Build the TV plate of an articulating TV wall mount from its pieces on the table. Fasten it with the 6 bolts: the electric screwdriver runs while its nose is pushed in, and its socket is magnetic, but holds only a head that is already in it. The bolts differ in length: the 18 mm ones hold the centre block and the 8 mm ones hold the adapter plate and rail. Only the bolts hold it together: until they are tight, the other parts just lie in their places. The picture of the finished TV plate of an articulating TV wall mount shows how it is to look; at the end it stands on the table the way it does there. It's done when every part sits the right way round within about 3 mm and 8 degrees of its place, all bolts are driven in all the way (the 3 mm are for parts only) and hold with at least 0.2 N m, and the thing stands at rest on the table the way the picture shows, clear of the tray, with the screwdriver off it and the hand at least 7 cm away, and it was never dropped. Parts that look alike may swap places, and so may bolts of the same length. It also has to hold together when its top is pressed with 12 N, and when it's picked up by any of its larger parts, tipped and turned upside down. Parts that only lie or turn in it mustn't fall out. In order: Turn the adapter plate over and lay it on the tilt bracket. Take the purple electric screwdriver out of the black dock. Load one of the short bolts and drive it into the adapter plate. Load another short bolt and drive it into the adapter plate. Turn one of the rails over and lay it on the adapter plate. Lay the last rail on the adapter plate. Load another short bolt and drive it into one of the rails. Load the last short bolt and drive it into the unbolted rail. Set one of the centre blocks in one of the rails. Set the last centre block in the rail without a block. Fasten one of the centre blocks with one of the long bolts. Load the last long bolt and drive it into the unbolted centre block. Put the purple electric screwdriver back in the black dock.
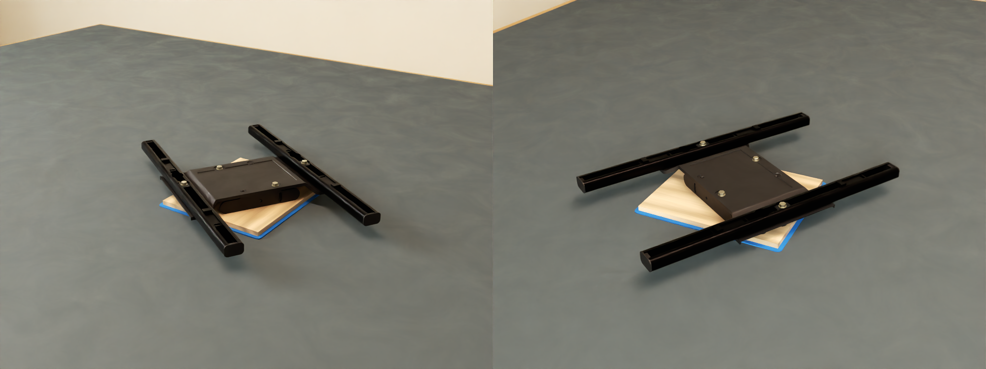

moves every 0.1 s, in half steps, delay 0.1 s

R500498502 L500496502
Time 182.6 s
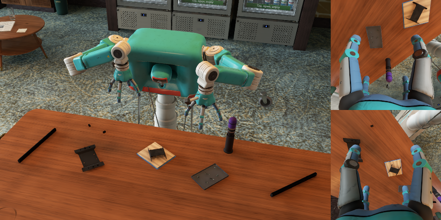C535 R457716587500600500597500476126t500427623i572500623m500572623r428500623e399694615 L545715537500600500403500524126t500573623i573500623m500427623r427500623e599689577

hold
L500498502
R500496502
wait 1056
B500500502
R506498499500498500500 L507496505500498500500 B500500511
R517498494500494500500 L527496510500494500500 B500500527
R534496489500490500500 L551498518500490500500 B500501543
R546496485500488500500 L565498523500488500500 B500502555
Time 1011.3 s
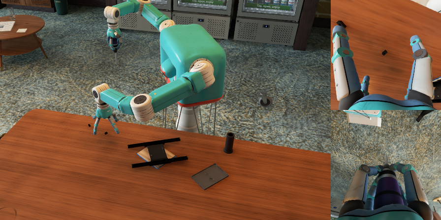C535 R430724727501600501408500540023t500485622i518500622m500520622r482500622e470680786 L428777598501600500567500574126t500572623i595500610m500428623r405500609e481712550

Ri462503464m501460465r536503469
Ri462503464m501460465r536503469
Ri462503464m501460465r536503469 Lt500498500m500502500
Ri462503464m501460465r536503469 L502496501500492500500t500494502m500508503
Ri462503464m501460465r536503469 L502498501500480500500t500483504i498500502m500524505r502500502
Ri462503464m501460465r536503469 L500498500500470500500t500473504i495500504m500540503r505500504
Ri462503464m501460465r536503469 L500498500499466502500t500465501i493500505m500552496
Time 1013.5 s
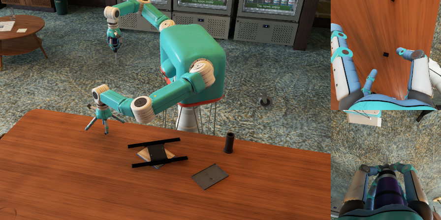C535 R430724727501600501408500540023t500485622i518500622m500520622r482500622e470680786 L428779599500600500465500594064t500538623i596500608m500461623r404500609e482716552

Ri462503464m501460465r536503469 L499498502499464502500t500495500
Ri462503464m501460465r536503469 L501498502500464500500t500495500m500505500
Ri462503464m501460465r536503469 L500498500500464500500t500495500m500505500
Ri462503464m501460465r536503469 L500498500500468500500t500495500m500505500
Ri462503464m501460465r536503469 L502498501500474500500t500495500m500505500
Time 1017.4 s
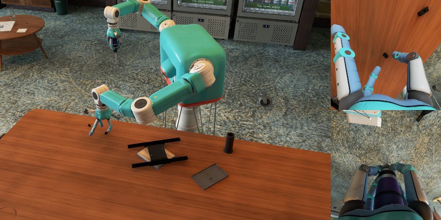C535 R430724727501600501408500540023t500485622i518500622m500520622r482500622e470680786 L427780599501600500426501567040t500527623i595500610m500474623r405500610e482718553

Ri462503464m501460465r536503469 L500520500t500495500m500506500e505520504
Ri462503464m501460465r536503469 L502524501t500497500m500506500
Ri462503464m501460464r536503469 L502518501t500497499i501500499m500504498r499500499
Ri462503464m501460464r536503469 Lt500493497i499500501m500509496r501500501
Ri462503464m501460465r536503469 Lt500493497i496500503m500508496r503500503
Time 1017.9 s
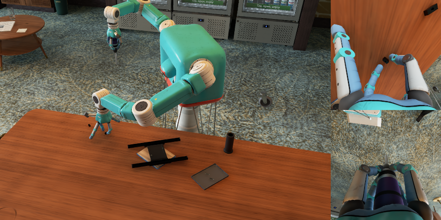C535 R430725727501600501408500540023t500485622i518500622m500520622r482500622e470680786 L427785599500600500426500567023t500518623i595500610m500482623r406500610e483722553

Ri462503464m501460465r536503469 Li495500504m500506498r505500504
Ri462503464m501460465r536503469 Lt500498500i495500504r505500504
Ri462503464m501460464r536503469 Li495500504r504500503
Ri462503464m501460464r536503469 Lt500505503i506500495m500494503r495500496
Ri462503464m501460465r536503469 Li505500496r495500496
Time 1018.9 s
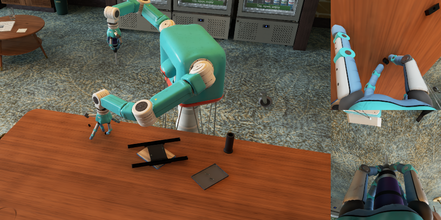C535 R430724727501600501408500540023t500485622i518500622m500520622r482500622e470680786 L427786599500600500426500567020t500516623i594500610m500483623r406500611e483722553

Ri462503464m501460465r536503469 L500502500i502500498
Ri462503464m501460465r536503469 L502502501r497500497
Ri462503464m501460464r536503469 L502502501
Ri462503464m501460464r536503469 L502500501
Ri462503464m501460465r536503469 L502496501i502500498
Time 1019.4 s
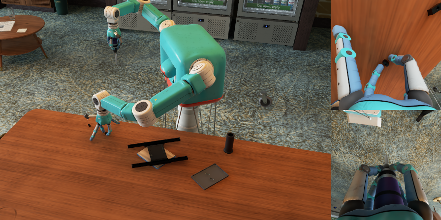C535 R430724727501600501408500540023t500485622i518500622m500520622r482500622e470680786 L427787599500600500426500567020t500517623i593500611m500483623r408500612e483723554

Ri462503464m501460465r536503469 Lr495500495
Ri462503464m501460465r536503469
Ri462503464m501460464r536503469 Li502500498
Ri462503464m501460464r536503469 Lr497500497
Ri462503464m501460465r536503469 Li502500498r497500497
Ri462503464m501460465r536503469 Li502500498
Ri462503464m501460465r536504469 Li502500498
Ri462503464m501460464r536504469
Ri462503464m501460464r536504469 Li504500497
Ri462503464m501460465r536504469
Ri462503464m501460465r536504469 L502494499
Ri462503464m501460465r536504469 Li503500497
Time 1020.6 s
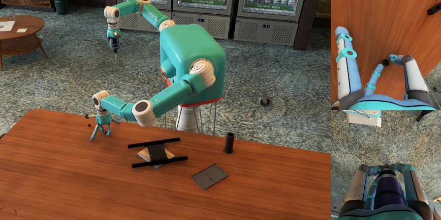C535 R430724727501600501408500540023t500485622i518500622m500520622r482500622e470680786 L427787599500600500426500567020t500517623i591500613m500483623r407500612e483723554

Ri462503464m501460464r536504469 Li503500497
Ri462503464m501460464r536504469 Li503500497
Ri462503464m501460465r536504469
Ri462503464m501460465r536504469
Ri462503464m501460465r536504470
Ri462503464m501460464r536504469
Ri462503464m501460464r536504469
Ri462503464m501460465r536504469
Ri462503464m501460465r536504469 L502494501
Ri462503464m501460465r536504470
Ri462503464m501460464r536504469
Ri462503464m501460464r536504469
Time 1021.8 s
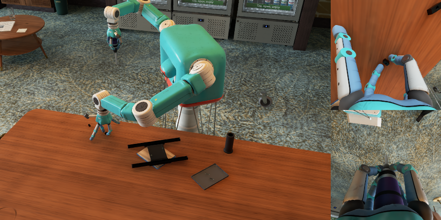C535 R430724727501600501408500540023t500485622i518500622m500520622r482500622e470680786 L427787599500600500426500567020t500517623i593500611m500483623r407500612e483722554

Ri462503464m501460465r536504469
Ri462503464m501460465r536504469
Ri462503464m501460465r536504470
Ri462503464m501460464r536504469
Ri462503464m501460464r536504469
Ri462503464m501460465r536504470
Ri462503464m501460465r536504469 Lt500495500m500505500
Ri462503464m501460465r536504470
Ri462503464m501460464r536504469 Lt500495500m500506500
Ri462503464m501460464r536504469 Lt500495500m500506500
Ri462503464m501460465r536504470 Lt500495500m500506500
Ri462503464m501460465r536504469 Lt500495500m500506499
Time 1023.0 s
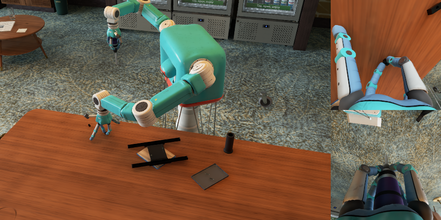C535 R430724727501600501408500540023t500485622i518500622m500520622r482500622e470680786 L427787599500600500426500567007t500510623i594500611m500490624r407500612e483722553

Ri462503464m501460465r536504470 Lt500499500m500503499
Ri462503464m501460465r536504470 Lt500496497i502500498m500508495r498500498
Ri462503464m501460465r536504470 Lt500494496i499500501m500511494r501500500
Ri462503464m501460465r536504470 Li496500503m500509494r503500502
Ri462503464m501460465r536504470 Li496500503m500509495r503500502
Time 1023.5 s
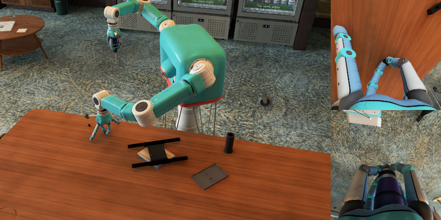C535 R430724727501600501408500540023t500485622i518500622m500520622r482500622e470680786 L427787599500600500426500567004t500509623i592500612m500492623r410500613e483722553

Ri462503464m501460465r536504470 Lt500493497i496500503r501500501
Ri462503464m501460465r536504470 Li495500503m500509496
Ri462503464m501460465r536504470 Li495500503r499500499
Ri462503464m501460465r536504470 Li496500503
Ri462503464m501460465r536504470 Li495500503m500510495
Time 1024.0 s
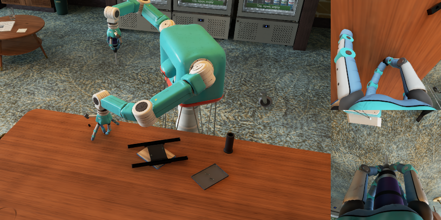C535 R430724727501600501408500540023t500485622i518500622m500520622r482500622e470680786 L427787599500600500426500567003t500508623i585500617m500491624r413500616e483722554

Ri462503464m501460465r536504470 Li496500502r502500501
Ri462503464m501460465r536504470 Li499500500r504500502
Ri462503464m501460465r536504470 Li499500500
Ri462503464m501460465r536504470 Li498500501r504500502
Ri462503464m501460465r536504470 L500494500r504500502
Ri462503464m501460465r536504470 L502478501
Ri462503464m501460465r536504470 L502458501
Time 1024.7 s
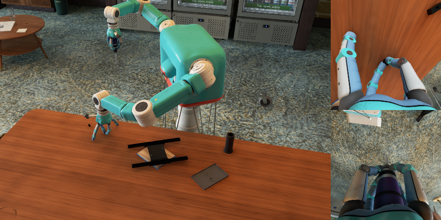C535 R430724727501600501408500540023t500485622i518500622m500520622r482500622e470680786 L427787599500600500426500567003t500508623i580500620m500491624r419500619e483722554

Ri462503464m501460465r536504470 L502442501
Ri462503464m501460465r536504470 L502434501
Ri462503464m501460465r536504470 L506428495
Ri462503464m501460465r536504470 L514426489501500498500
Ri462503464m501460465r536504470 L525424480
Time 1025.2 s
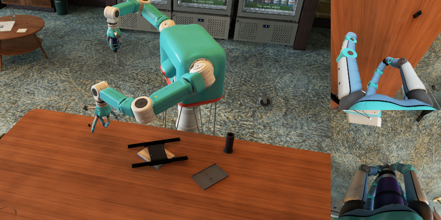C535 R430725727501600501408500540023t500485622i518500622m500520622r482500622e470680786 L427774599499600500426499567003t500508623i579500620m500491624r421500620e482715550

Ri462503464m501460465r536504470 L534430470
Ri462503464m501460465r536504470 L534442470
Ri462503464m501460465r536504470 L527460479
Ri462503464m501460465r536504470 L516478488
Ri462503464m501460465r536504470
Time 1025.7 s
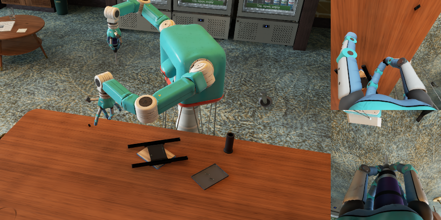C535 R430724727501600501408500540023t500485622i518500622m500520622r482500622e470680786 L434756592500600500426499567003t500508623i579500620m500491624r421500620e486708541

Ri462503464m501460465r536504470
Ri462503464m501460465r536504470
Ri462503464m501460465r536504470
Ri462503464m501460465r536504470
Ri462503464m501460465r536504470
Ri462503464m501460465r536504470
Ri462503464m501460465r536504470
R501496498i462503464m501460465r536504470 L502496499 B500500505
R496496491500498500500i462503464m501460465r536504470 L507496492500498500500 B499500514
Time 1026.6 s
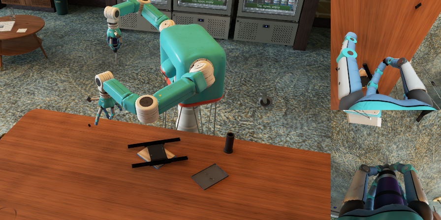C535 R430725727501600501408500540023t500485622i518500622m500520622r482500622e470680786 L435756591500600500426500567003t500508623i579500620m500491624r421500620e487707541

R490494478500494500500i462503464m501460465r536504470 L514496479500494500500 B499500526
R485494466500492500500i462503464m501460465r536504470 L524496470500492500500 B499501535
R484494461500492500500i462503464m501460465r536504470 L526498466500492500500 B498502544
R486496463500492500500i462503464m501460465r536504470 L524498468500492500500 B498503552
R492494462499492502500i462503464m501460465r536504470 L527496470500492500500 B498505560
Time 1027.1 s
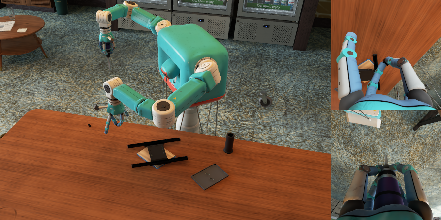C535 R420725707501600501403501523023t500485622i518500622m500520622r482500622e451683775 L449756575500600500415500553003t500508623i579500620m500491624r421500620e504707532

R495494463499492502500i462503464m501460465r536504470 L526496472500492500500 B498507565
R498494465500492500500i462503464m501460465r536504470 L524498474501494498500 B498509571
R500496468500494500500i462503464m501460465r536504470 L524498479501494498500 B498511576
R501496472502496501500i462503464m501460465r536504470 L521496483 B497514578
R507494478i462503464m501460465r536504470 L521496485499496502500 B497516580
